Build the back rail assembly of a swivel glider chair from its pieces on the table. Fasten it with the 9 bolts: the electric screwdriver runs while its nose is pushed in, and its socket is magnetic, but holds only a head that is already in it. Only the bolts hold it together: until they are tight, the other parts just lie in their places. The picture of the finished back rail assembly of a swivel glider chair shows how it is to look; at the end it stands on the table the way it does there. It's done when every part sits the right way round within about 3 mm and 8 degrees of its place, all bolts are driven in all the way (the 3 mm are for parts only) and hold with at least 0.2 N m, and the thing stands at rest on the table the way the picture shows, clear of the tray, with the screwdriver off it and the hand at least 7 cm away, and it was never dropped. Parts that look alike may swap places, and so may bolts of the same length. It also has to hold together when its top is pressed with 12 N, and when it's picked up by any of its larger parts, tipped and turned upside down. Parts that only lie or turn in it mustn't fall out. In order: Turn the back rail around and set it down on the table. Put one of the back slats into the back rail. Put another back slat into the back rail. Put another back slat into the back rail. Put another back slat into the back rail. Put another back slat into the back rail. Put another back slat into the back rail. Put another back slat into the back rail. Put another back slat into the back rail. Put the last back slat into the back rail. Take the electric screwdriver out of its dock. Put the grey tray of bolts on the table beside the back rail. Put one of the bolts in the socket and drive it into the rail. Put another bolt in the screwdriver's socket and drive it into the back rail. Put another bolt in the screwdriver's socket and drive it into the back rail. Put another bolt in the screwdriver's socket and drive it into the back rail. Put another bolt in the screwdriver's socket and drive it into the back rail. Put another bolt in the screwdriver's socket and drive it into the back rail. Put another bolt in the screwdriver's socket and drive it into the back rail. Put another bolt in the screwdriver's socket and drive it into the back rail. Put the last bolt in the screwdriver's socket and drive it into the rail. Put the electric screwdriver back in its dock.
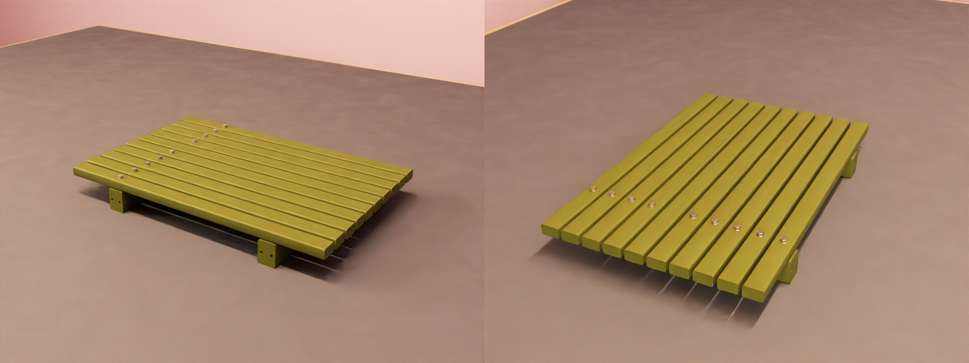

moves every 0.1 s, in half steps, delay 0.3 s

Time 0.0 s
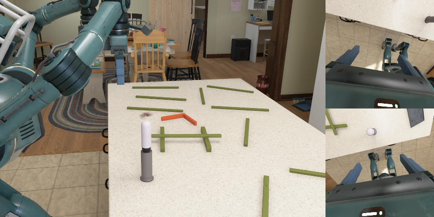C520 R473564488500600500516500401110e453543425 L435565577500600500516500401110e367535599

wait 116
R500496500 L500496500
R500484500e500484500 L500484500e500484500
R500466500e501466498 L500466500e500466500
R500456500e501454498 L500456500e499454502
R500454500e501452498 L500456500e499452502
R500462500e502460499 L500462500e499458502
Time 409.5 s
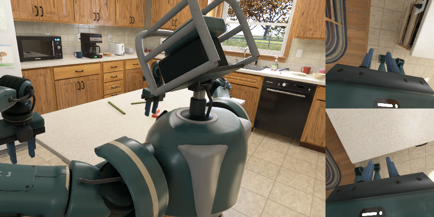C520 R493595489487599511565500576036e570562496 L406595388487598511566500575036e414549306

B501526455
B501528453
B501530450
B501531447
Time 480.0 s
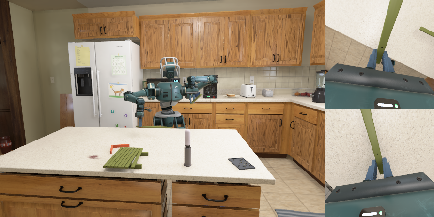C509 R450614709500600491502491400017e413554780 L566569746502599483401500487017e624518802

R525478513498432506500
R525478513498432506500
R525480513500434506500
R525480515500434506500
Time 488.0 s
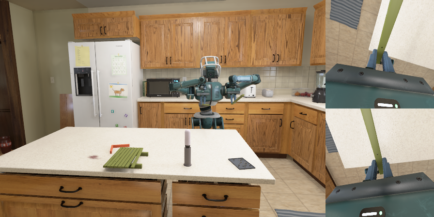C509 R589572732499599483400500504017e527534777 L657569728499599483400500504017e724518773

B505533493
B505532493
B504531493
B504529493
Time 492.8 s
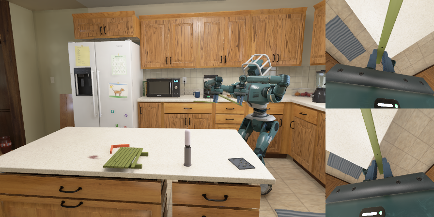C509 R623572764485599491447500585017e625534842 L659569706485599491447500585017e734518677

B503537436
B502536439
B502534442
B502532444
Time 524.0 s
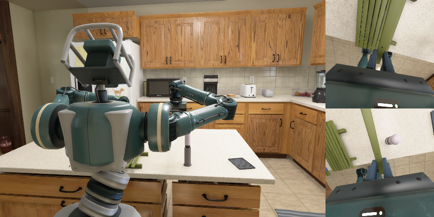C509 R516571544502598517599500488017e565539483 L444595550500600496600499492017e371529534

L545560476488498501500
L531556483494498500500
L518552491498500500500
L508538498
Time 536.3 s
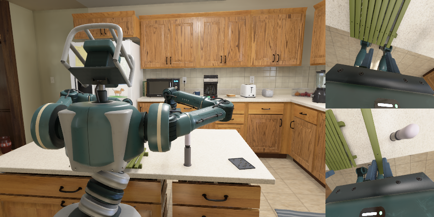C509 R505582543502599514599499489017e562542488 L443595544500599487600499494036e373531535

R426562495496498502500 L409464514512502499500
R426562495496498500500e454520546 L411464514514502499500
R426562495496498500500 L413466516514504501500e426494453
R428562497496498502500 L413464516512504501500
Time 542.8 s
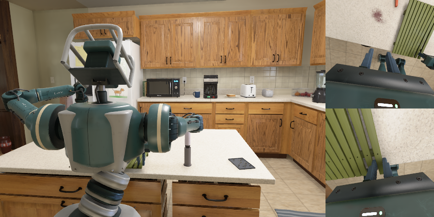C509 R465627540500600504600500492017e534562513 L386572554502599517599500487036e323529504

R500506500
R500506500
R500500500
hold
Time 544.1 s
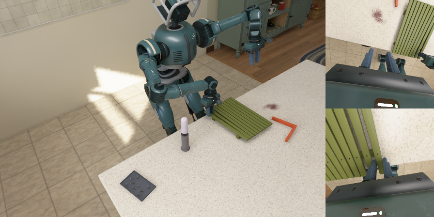C540 R546750522502600497421500438022e476684495 L614694564510599486418500443036e627651644

R502500501
R502502501
R503502503
hold
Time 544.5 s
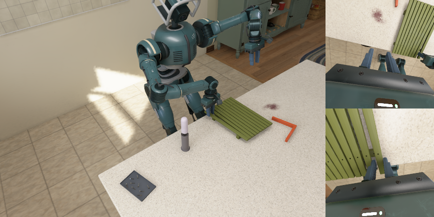C540 R546750522502600498421500438021e477684495 L614694564510599486418500443036e627651644

hold
R500494500
R497488500
R498482499
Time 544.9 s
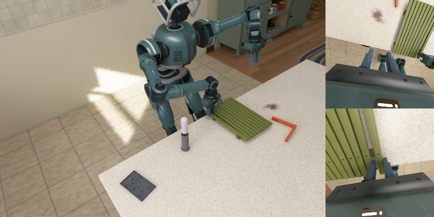C540 R547750523502600498421500438021e478684495 L614694564510599486418500443036e627651644

R501480498
R503484500
R500492500
hold
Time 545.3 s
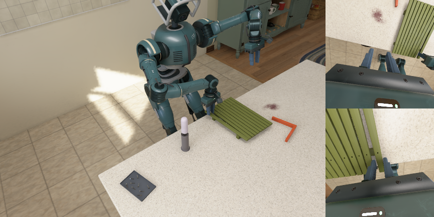C540 R547747523502600498421500438021e477683495 L614694564510599486418500443036e627651644

hold
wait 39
R495502496500502500500
R485502490502506501500
R474504484503508503500
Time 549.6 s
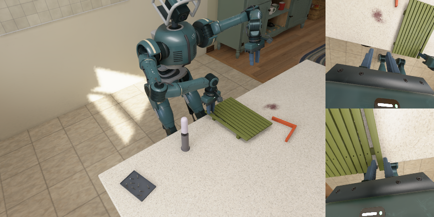C540 R547745523502600498421500438021e477682495 L614694564510599486418500443036e627651644

R470506480503508503500
R474510484504506501500
R486512491502504501500
R497514497
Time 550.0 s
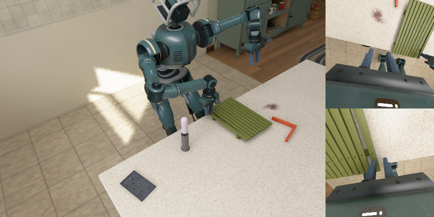C540 R543746520501600499419500442021e474682494 L614694564510599486418500443036e627651644

R506516502
R509512505
R509504508
R509500508
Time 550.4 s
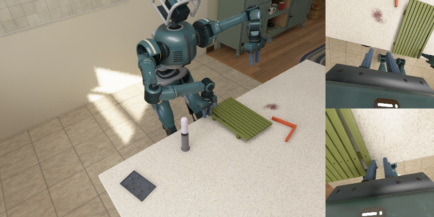C540 R540749518500600500417500444021e470683494 L614694564510599486418500443036e627651644

R506498505
R503498503
hold
R500498500
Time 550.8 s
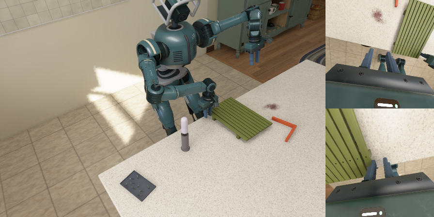C540 R542750520500600500417500444021e473684494 L614694564510599486418500443036e627651644

R498492499
R497472497
R497446497501500498515
R495426496
R489420494
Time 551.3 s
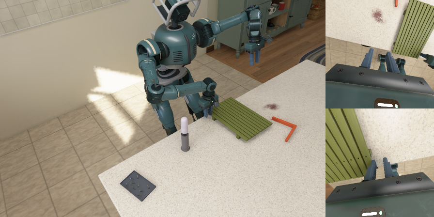C540 R542749520500600500417500444021e473684494 L614694564510599486418500443036e627651644

R476422482497500500500
R460432464494500498500
R447438454495500496500
R443444455495500496500
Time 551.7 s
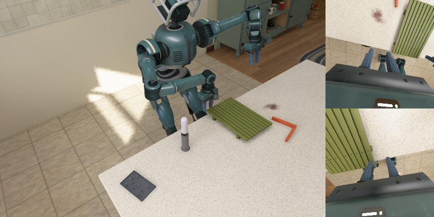C540 R541734519501600500417501444036e470677493 L614694564510599486418500443036e627651644

R443442453493498496500
R444442451493498496500
R444442451494500498500
R443442450493500496500
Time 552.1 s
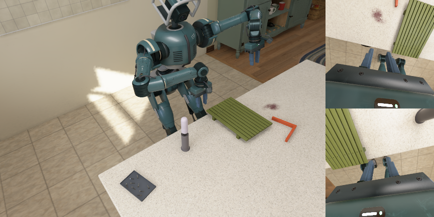C540 R530720510504600496417501444036e457670492 L614694564510599486418500443036e627651644

R440442450493498496500
R440440450494498498500e438480521
R451446456494500498500
R463458466494500498500
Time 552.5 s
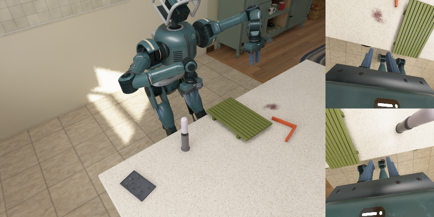C540 R518707499507599491418501443036e441666494 L614694564510599486418500443036e627651644

R476472475
hold
R498500499
hold
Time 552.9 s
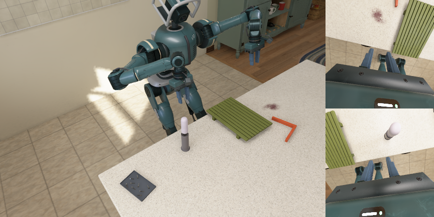C540 R507695490510599486418500442036e430663498 L614694564510599486418500443036e627652644

hold
hold
hold
hold
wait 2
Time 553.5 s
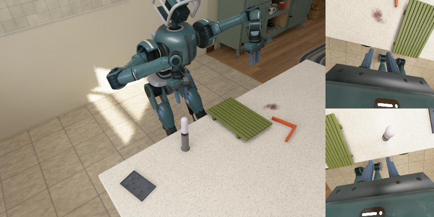C540 R505694488510599486418500442036e429663499 L614694564510599486418500443036e627651644

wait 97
R500500497501504498526
R501500490503512500500
R500502482506524499500
R500502472508540499500
R501500462511552499500
R502500457511558499500
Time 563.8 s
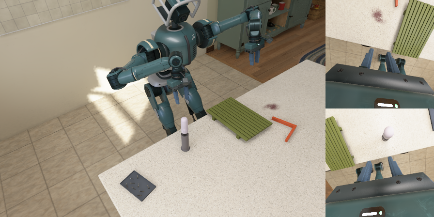C540 R506694487509599487415501448051e429663499 L614694564510599486418500443036e627651644

R502500454510560501500
R500500453512562502500
R499500457510560503500
R498500462507556504500
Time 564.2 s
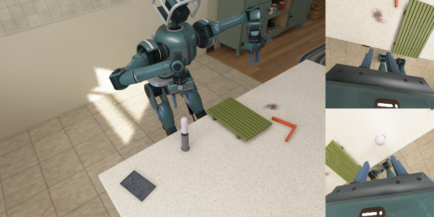C540 R506694478506600492401504485062e433663497 L614694564510599486418500443036e627651644

R498500467506548502500e517490496
R499500476504534501500
R500500487502518501500
R499502494
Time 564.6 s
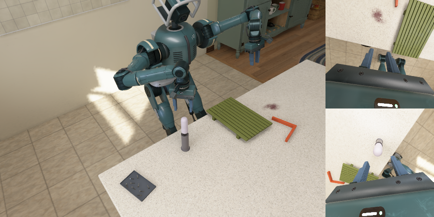C540 R506694469501600499405501530062e438662496 L614694564510599486418500443036e627651644

R500500497500502500500
hold
hold
hold
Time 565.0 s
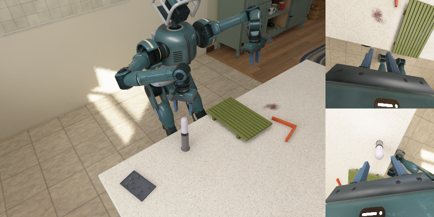C540 R506694467500600500409500541062e440661495 L614694564510599486418500443036e627651644

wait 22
R500506500
R500516500
R500532500
R500550500
R501564498
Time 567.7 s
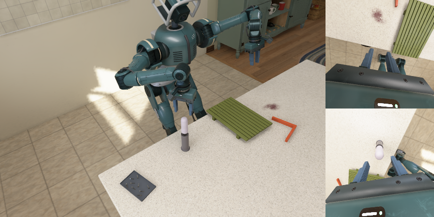C540 R506695467500600500409500542062e440661495 L614694564510599486418500443036e627651644

R500568497
R498566499
R500560500
R500548500
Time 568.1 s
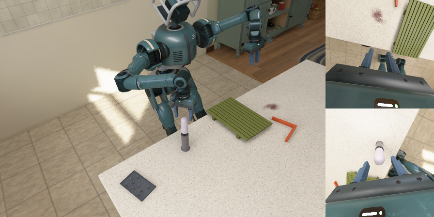C540 R506705467500600500409500542062e438665495 L614694564510599486418500443036e627651644

R500532500
R502520501
hold
R500502500
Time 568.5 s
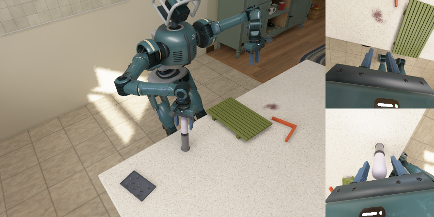C540 R506718466500600500409500542062e437670495 L614694564510599486418500443036e627651644

R500500500500500500460
R500500500500500500460
R500500500500500500460
R500500500500500500460
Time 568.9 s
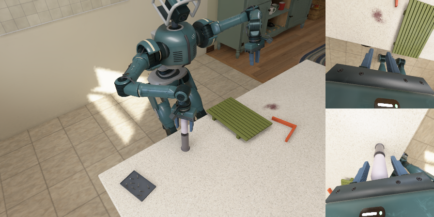C540 R506720466500600500409500542062e437671495 L614694564510599486418500443036e627651644

R500500500500500500460
hold
hold
R500494500
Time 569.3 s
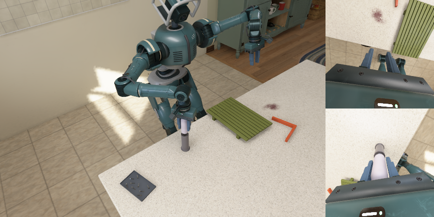C540 R506720466501600500409500542033e437671495 L614694564510599486418500443036e627651644

R500486500
R500468500
R500452500
R500440500
R500428500
